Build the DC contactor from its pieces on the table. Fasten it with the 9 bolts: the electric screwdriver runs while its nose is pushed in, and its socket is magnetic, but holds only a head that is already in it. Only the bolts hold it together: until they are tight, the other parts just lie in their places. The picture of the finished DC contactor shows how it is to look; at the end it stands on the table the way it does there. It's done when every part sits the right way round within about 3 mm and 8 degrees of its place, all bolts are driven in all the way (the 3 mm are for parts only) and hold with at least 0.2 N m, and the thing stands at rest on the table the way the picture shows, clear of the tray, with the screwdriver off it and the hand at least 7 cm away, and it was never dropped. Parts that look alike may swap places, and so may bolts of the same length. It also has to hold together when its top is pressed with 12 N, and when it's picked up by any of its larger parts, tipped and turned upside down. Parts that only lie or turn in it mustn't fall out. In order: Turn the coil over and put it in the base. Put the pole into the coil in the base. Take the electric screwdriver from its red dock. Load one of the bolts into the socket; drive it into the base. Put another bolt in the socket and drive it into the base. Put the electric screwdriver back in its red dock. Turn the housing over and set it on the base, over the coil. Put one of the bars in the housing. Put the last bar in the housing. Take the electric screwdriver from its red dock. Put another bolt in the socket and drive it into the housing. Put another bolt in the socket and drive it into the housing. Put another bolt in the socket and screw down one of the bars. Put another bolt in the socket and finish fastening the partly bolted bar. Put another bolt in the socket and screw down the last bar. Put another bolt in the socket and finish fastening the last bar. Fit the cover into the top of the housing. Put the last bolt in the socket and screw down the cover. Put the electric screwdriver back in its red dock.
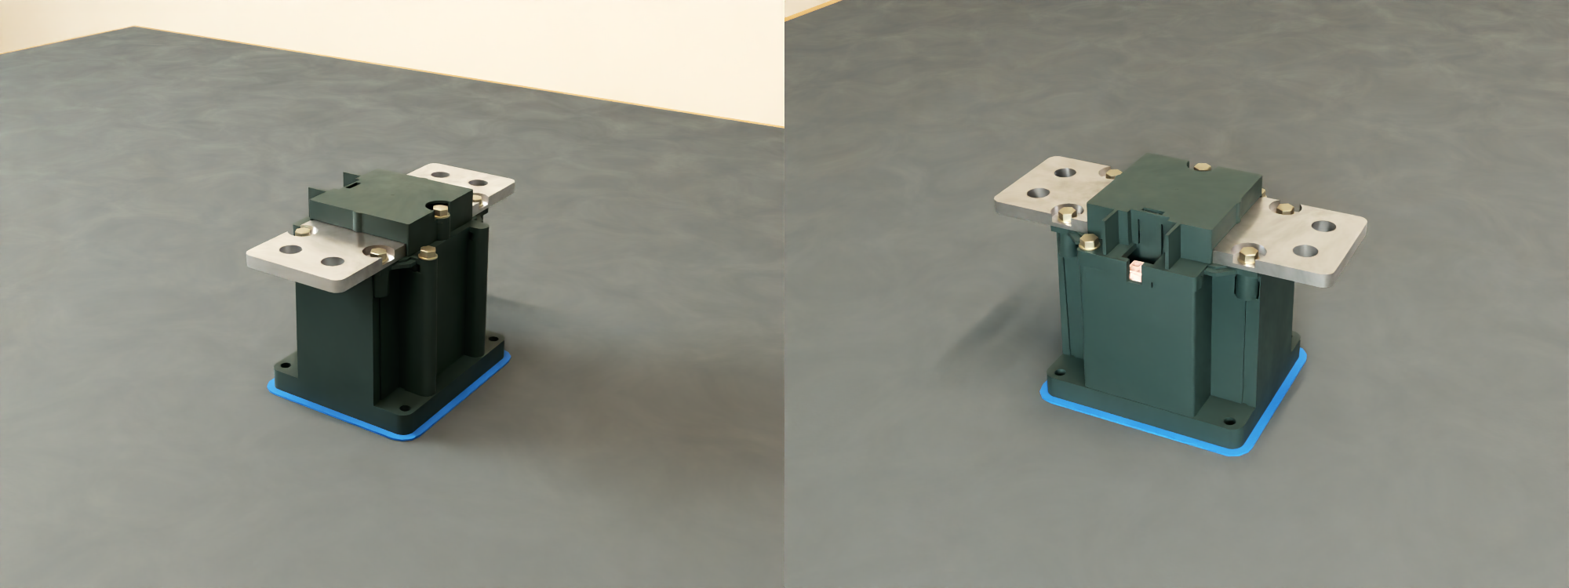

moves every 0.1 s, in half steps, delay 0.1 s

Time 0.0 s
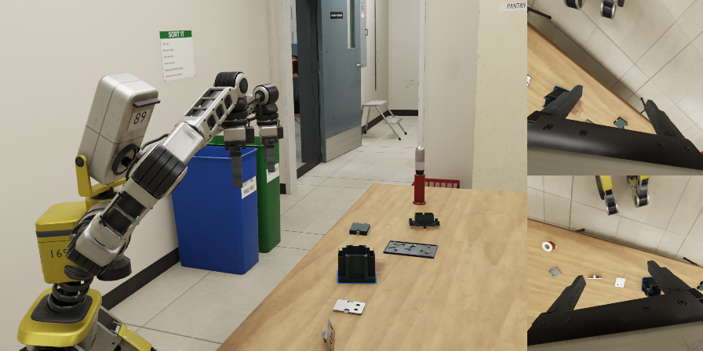C514 R481579562500600499494501600110e447558508 L500596660500600500494500600110e443573691

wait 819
R500498500 L500498500
R500492500 L500492500
R500480500e500480500 L500480500e500480500
R500468500e500464497 L500466500e500464503
R500456500e500452497 L500456500e500454503
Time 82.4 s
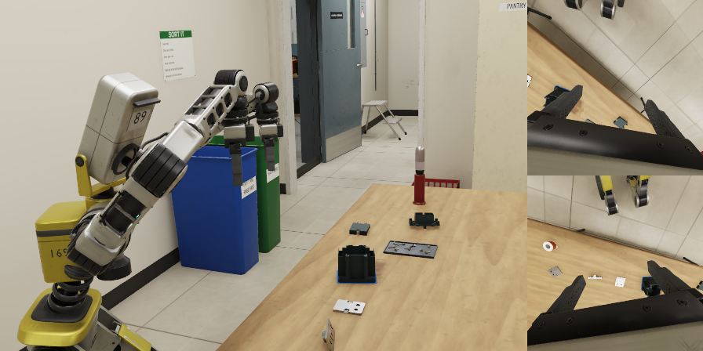C514 R481577562500600499494501600110e447556508 L500594660500600500494500600110e443571690

R500450500e501448499 L500450500e500448503
R500440500e501438499 L500442500e499438501
R500434500e501430499 L500434500e500432503
R500430500e505424493 L500430500e503428506
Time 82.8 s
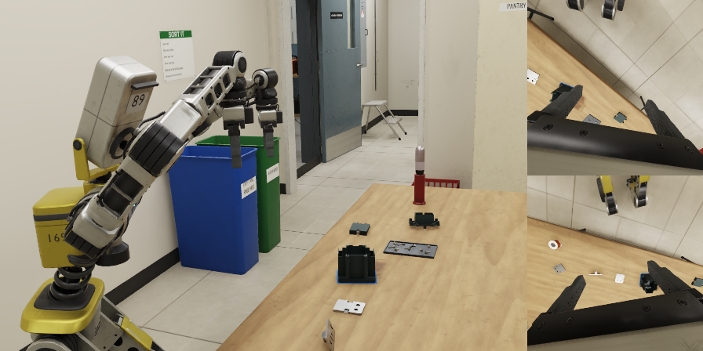C514 R481566562500600500494501600110e446545509 L500583660500600499494501600110e443560690

R499430501e508420490 L500428500e505424509
R500430500e513418485 L500430500e508424515
R500434500e521418481 L501434499e509426522
R501440501e528422477 L501442499e510428526
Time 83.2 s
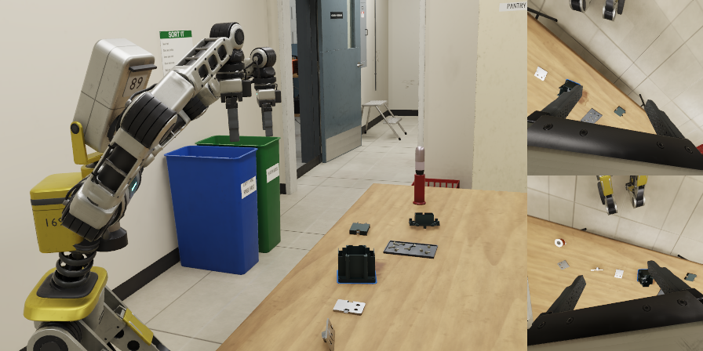C514 R481551562501600500494500600110e443532511 L500567660500600499494501600110e442546688

R501448501e531428475 L501450499e513434529
R500456500e534438472 L503458500e513444532
R500468500e535448470 L503470500e514456533
R500482500e534464472 L501484499e513470532
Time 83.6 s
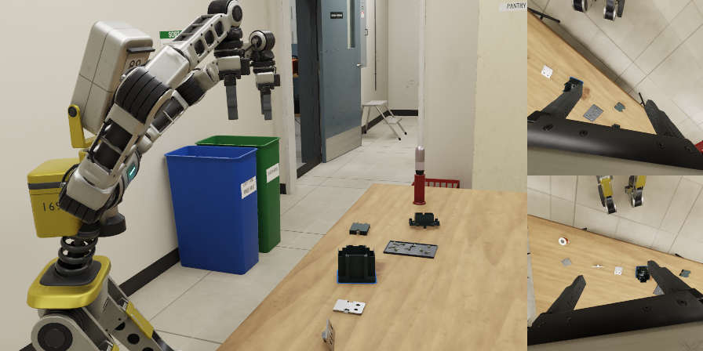C514 R480540562501600501494500600110e443521511 L500556660501600499494501600110e442535687

R501494501e528476477 Le510482526
Re518486484
hold
hold
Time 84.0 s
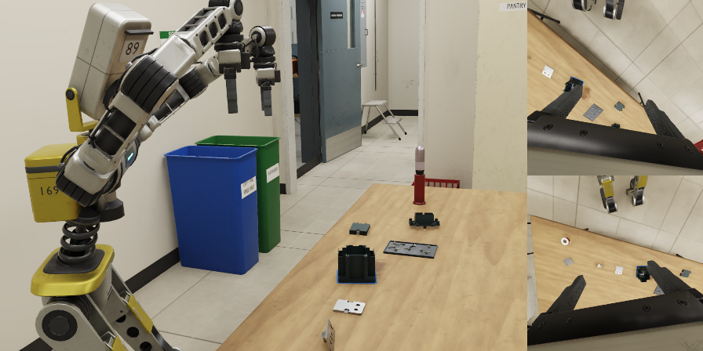C514 R481538563500600499494501600110e447516508 L500554659500600500494500600110e443531691

hold
hold
hold
L500498500
L498498504 B501500505
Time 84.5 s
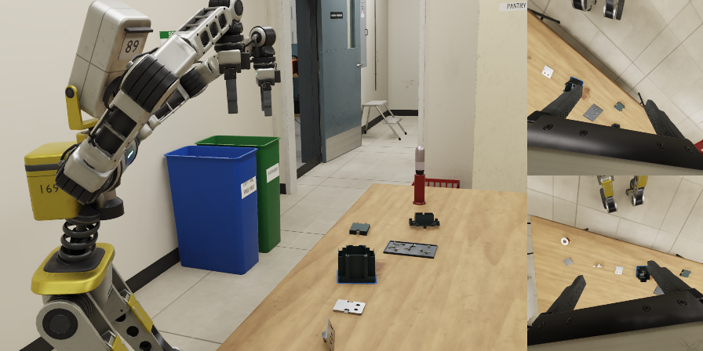C514 R481538563500600500494500600110e447516508 L500555660500600500494500600110e443531691

R502500509500498500500 L494500511500498500500 B502500515
R507500523500494500500 L486500526500494500500 B503500529
R508500536500490500500 L477500540500490500500 B504500542
R507500540500488500500 L470500544500488500500 B505500553
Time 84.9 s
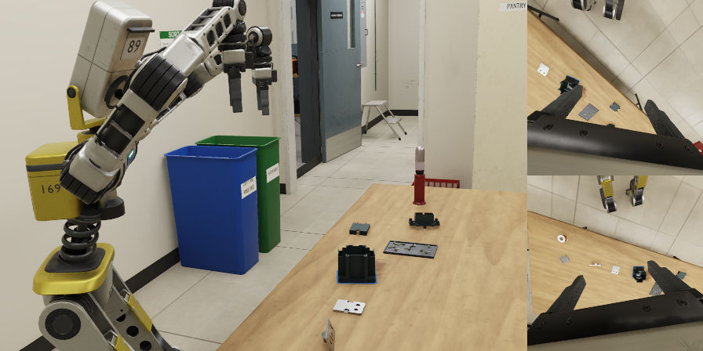C514 R483538569500600500488500599110e452516513 L496554667500600500488500599110e437531695

R504500537500490500500 L468500540500490500500e465500530 B506501561
R504500531500490500500 L470498533500490500500 B507501568
R502498528500492500500 L473498527500492500500 B508500574
R499500523500494500500 L478500517499494501500e476498509 B508500577
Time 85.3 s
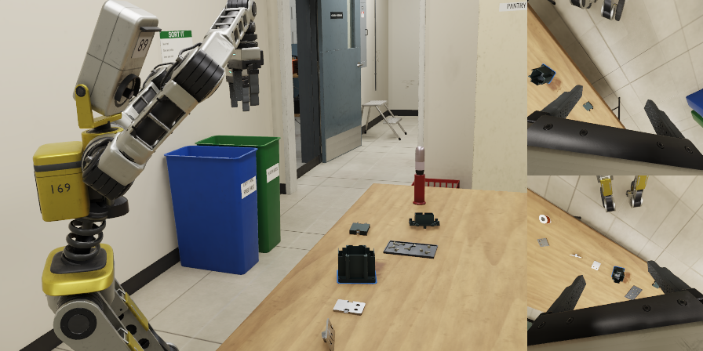C514 R488538595500600500463500593110e469515533 L476554693500600500463500593110e413532709

R498500513500496500500 L484500509500496500500 B508501577
R500500506 L491498505500498500500 B508501575
R500500500 L500500500 B507500571
R503500492500502500500 L512500495500502500500 B507500564
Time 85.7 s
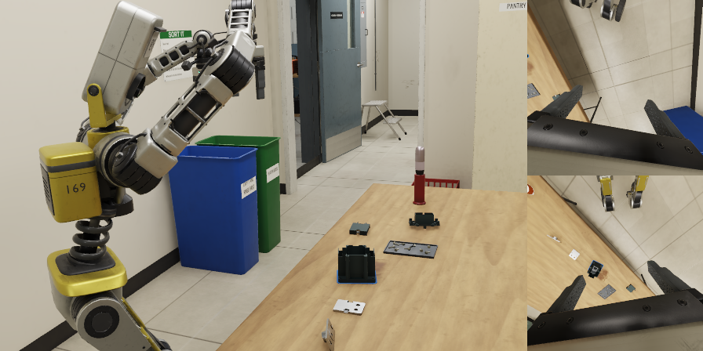C514 R487538622500600499440500580110e483515558 L450554714501600500440501580110e385532714

R505500482501504499500 L520498490501506501500 B506500555
R508500476501508499500 L529498487501508501500 B505500545
R511500474500510500500 L536500486500508500500e536502497 B503500533
R513498469500510500500 L543500485500508500500 B502500521
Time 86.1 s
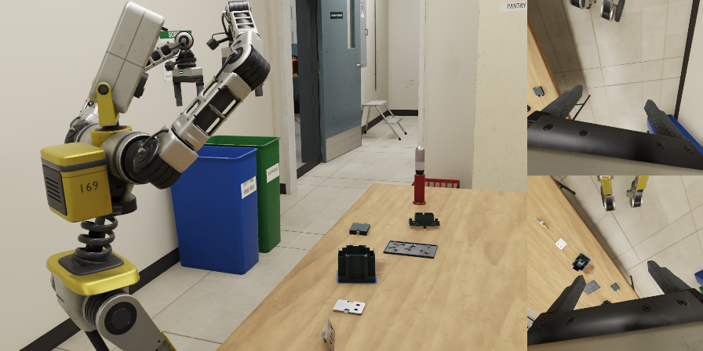C514 R484538637501600500430501571110e491516572 L435554723500600500430500571110e371531712

R514500465500510500500 L547502484500510500500 B502500508
R516500464500510500500e507500464 L546500482500512500500 B509500501
R513500469500508500500 L539500483500510500500e536500495 B522500499
R509500486499506501500 L527502494 B537500500
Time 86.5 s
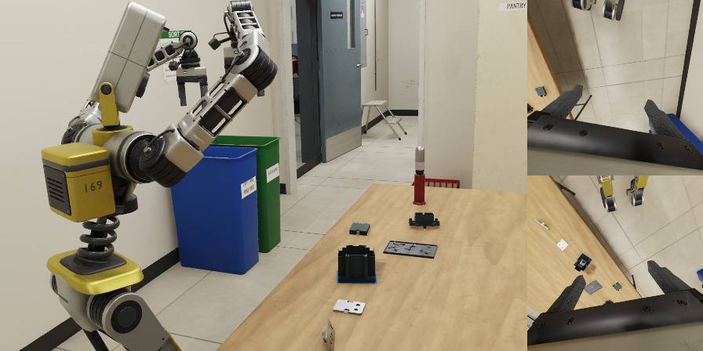C514 R487538634501600500432501574110e495516571 L441554722500600500432500574110e377531711

R509504498 L515504502 B549500500
B557500500
B560500500
B558500499
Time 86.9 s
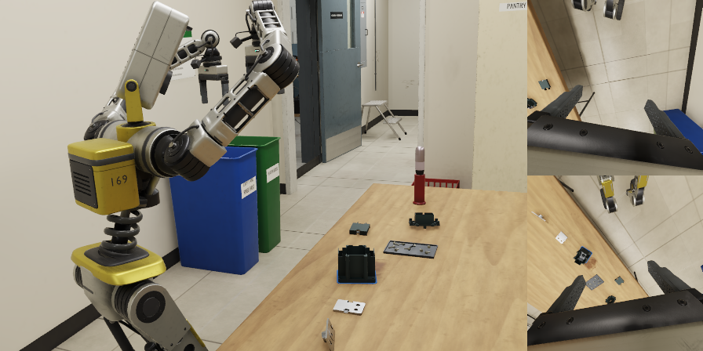C514 R503538645500600499435501576110e509517581 L459554733500600500434500575110e395531723

B553500499
B544500500
B532500500
B517500500
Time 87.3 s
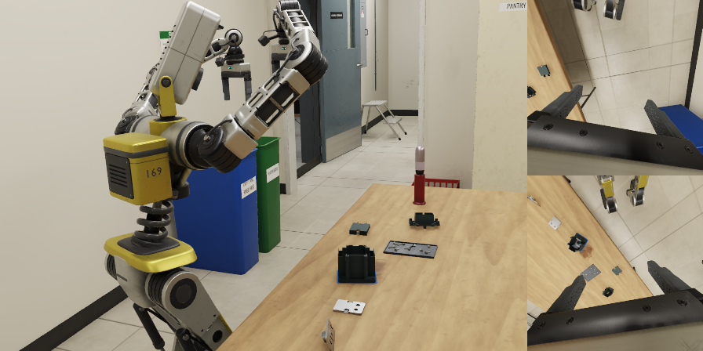C514 R521538660500600499435501576110e527517596 L477555749500600499434500575110e412531738

B505500498
R496496493 L502498496500502500500 B500500493
R502498487501504499500 L513498494500504500500 B502500484
R509500481500506500500 L527502489500506500500 B505500474
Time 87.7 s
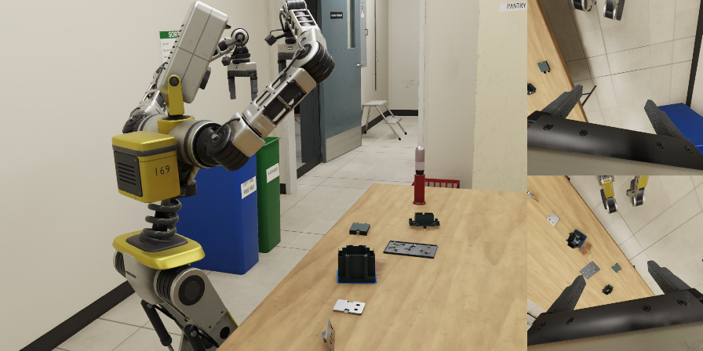C514 R524538662500600499435501576110e530516598 L481554751500600499435501576110e417531741

R511502476500508500500e500498473 L535502485500508500500 B508500466
R508500473500508500500 L533500483500508500500 B509500458
R505500473500508500500 L531500483501508499500 B511500450
R504500475500506500500e496500474 L529502482500506500500 B512499443
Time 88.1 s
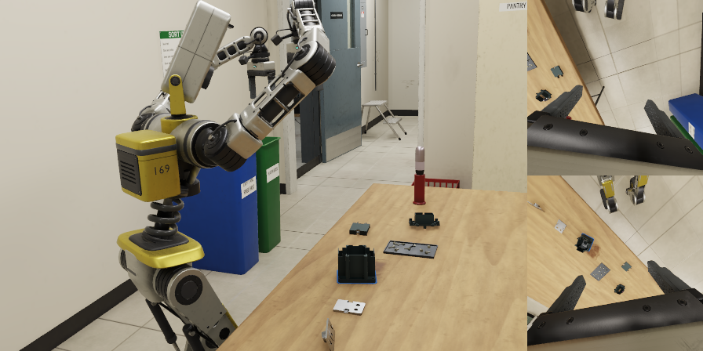C514 R530538649501600500447501585110e529516585 L500554744500600499447501585110e435530741

R504500478500506500500 L528500480500506500500 B513499438
R502500479501506501500 L524498481500506500500 B514499432
R501500480500506500500e494498481 L518498484501506499500 B515499427
R498500483500506500500 L515500484500506500500 B516499423
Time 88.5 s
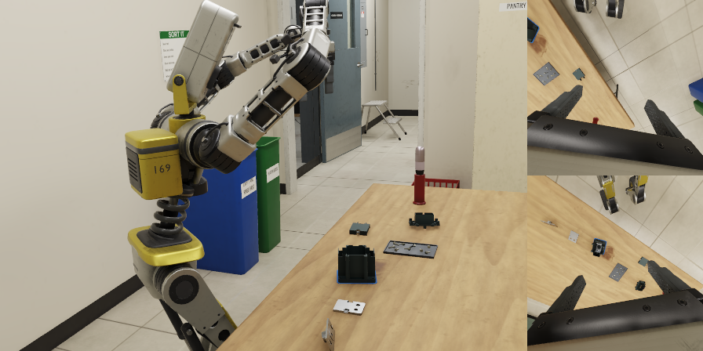C514 R537538628500600500468500595110e523517566 L530554727500600499468501595110e465530737

R498500486 L512500484500504500500 B517499420
R498500489500502500500 L509500486500504500500 B517499418
R498500491500502500500 L508500490 B517499417
R496498493e492496497 L505500493 B517499417
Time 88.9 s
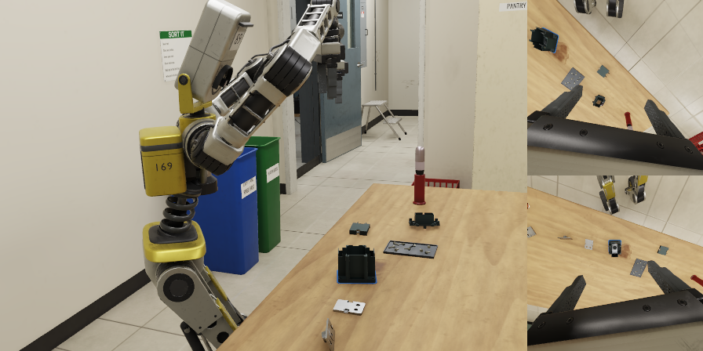C514 R539538604500600500495500600110e510517547 L559554701500600499495501600110e499529726

B517499418
R500500500 B516498419
R503500503 L498500504 B516498422
R503500503 L495500507 B515499426
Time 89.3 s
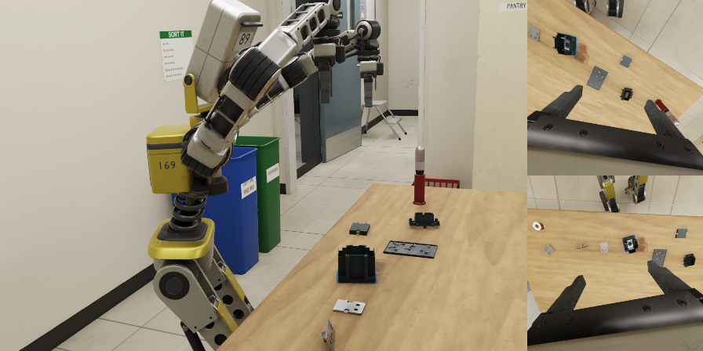C514 R536538581500600500520500598110e492517533 L580554670499600500520501598110e527529709

R505500509499498501500 L497500514500498500500 B515500430
R506500513499496501500 L498500518500496500500 B513499435
R511500512500494500500 L499500520500494500500 B512499441
R512500510 L496500522499494499500 B511499448
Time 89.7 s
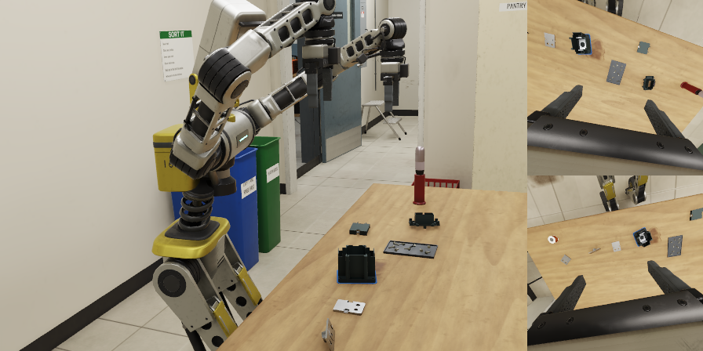C514 R530538565500600499539501592110e478516527 L590554643499600500539500592110e547530693

R513498515500494500500e520502507 L497498527499494499500 B509500456
R516500518500492500500 L500500533500494500500 B507500464
R518500516500492500500 L498500534500494500500 B506500472
R518500516499494499500 L498500534500492500500 B504500480
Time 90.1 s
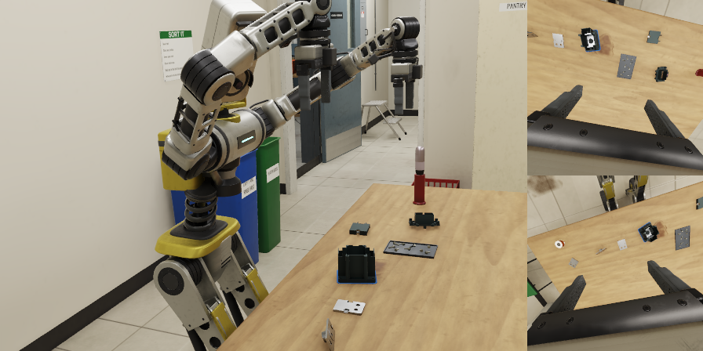C514 R527538556500600500547500588110e471516525 L594554629500600500547500588110e558530684

R519500518500494500500 L501498534500492500500 B502500489
R520500519500492500500e526504511 L501500537500492500500
R519500518500492500500 L500500535500494500500
R514500512 L500500524500494500500
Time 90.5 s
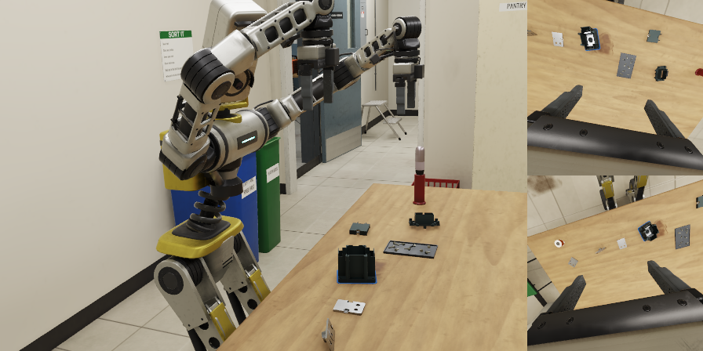C514 R529538557500600500546500589110e472516526 L595554631500600500546500589110e561531686

R505500506500498500500 L499500511
R501500501 L498500504
hold
hold
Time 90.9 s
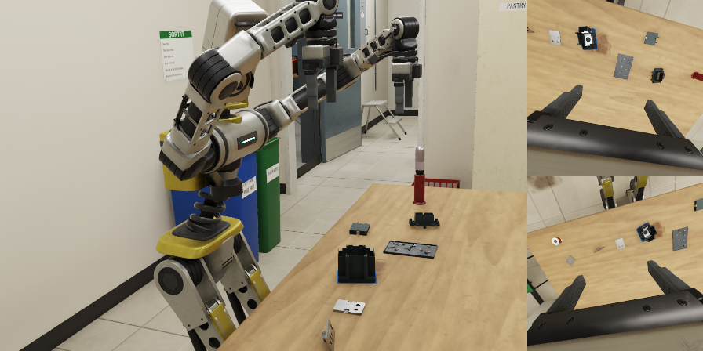C514 R531538559500600500544500590110e475516528 L595554634500600500543500590110e560532689

hold
R500500500
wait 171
R499500499
R493506493e487498495
R488516484e472496490
R477534469500504500500e453498481
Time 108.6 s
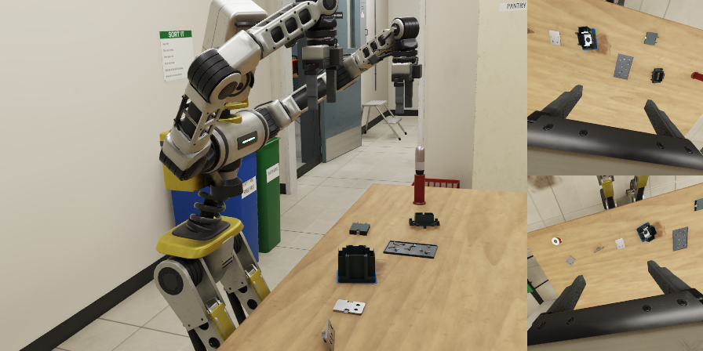C514 R530538558500600500544500590110e474516527 L595554634500600500543500590110e561532689

R467550455500508500500
R459562446500514500500e440530455
R456572440500520500500
R456574440500524500500
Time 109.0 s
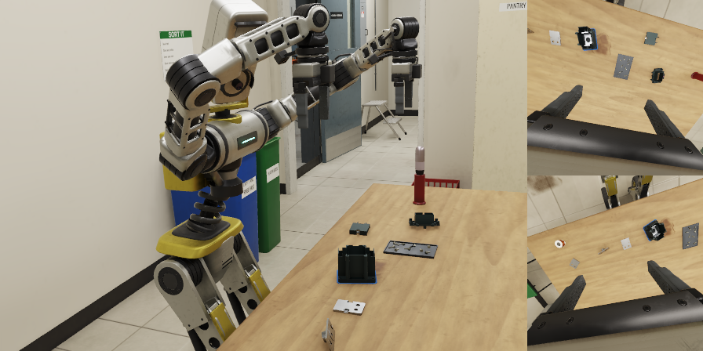C514 R524548549500600500549500587110e463519520 L595554634500600500543500590110e561532689

R456574440500526500460
R457572441500526500460e441550465
R457574441500526500471
R457576441499526501500
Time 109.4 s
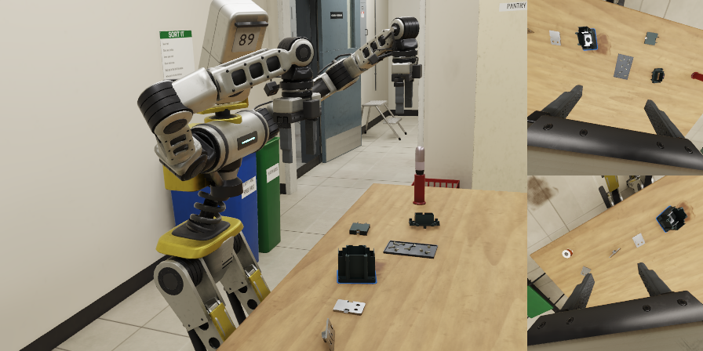C514 R515564536500600500564500577070e450530511 L595554634500600500543500590110e561532689

R456576440499524501500
R457576441500524500500
R459576443500526500500
R459576443500526500500
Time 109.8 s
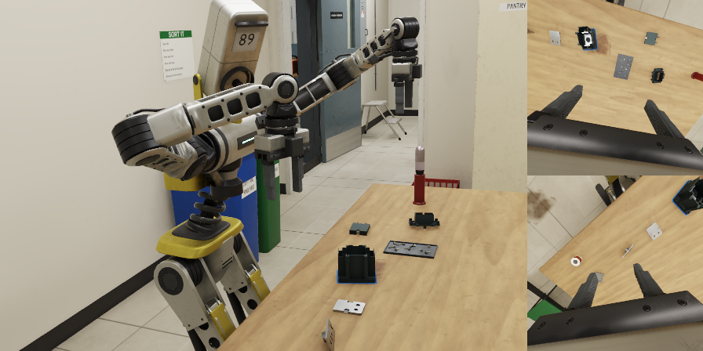C514 R505581524500600500577500564064e438544505 L595554634500600500543500590110e561532689

R459576443499524501500
R456576443499524501500
R456576443500524500500
R457576444500526500500
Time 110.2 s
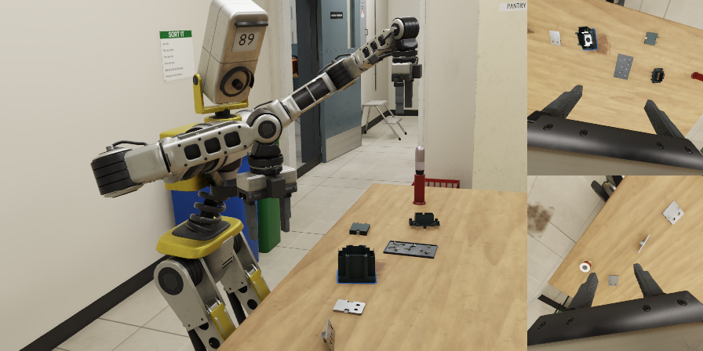C514 R496597511500600500588501548064e426559505 L595554634500600500543500590110e561532689

R457574444500526500500
R459576446500526500500
R457578444499524501500
R457578444499524501500
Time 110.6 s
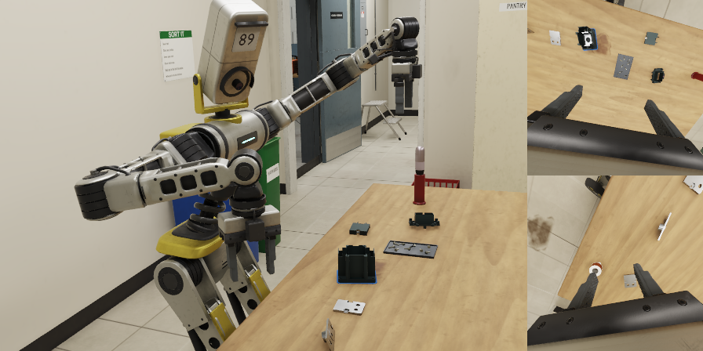C514 R487614499500600500595500531064e416570509 L595554634500600500543500590110e561532689

R460578444499526501500
R461580446499526499500
R463580447499524499500e485498508
R465578450500518500500
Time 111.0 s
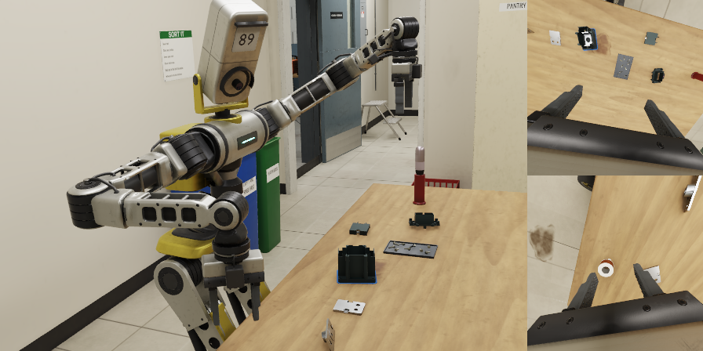C514 R478631488499600500599501512064e411574512 L595554634500600500543500590110e561532689

R471572456499514501500e504484496
R479562468
R485550481499504499500
R493536490
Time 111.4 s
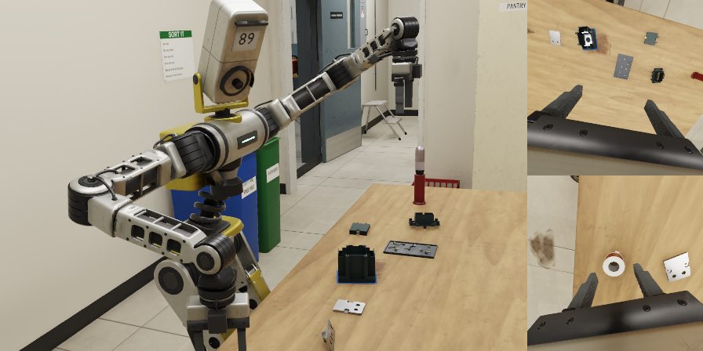C514 R472646478499600500600501502064e411571511 L595554634500600500543500590110e561531689

R497524497
R500512500
hold
hold
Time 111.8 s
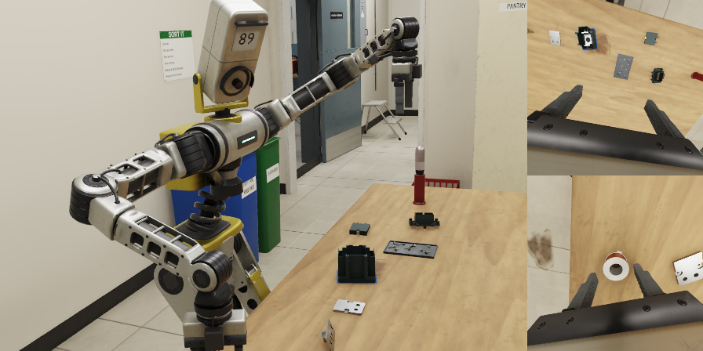C514 R471652477499600500600501501064e412571511 L595554634500600500543500590110e561531689

hold
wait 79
R500502500
R500510500
R500518500
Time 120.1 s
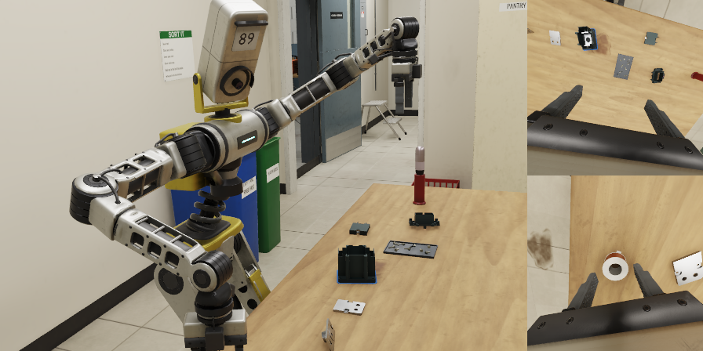C514 R471653477500600500600500501064e413571511 L595554634500600500543500590110e561531689

R500522500
R500522500
R500518500
R501514501
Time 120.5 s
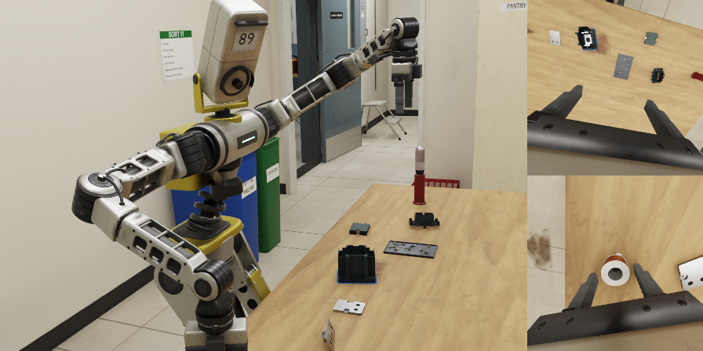C514 R471657477499600500600501501064e415570509 L595554634500600500543500590110e561531689

hold
hold
R500500500500498500472
hold
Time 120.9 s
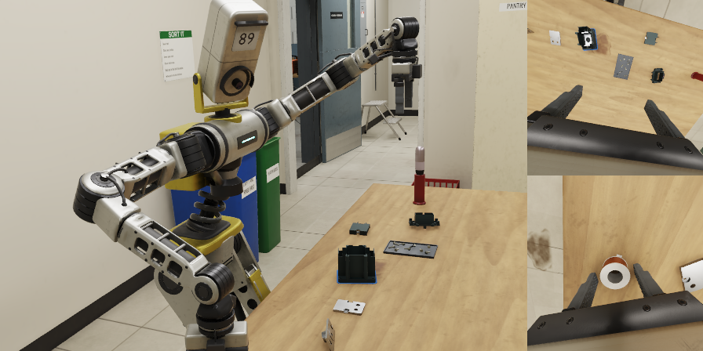C514 R471658477500600500600501501061e416570509 L595554634500600500543500590110e561531689

R500500500500500500500
Re503494497
hold
hold
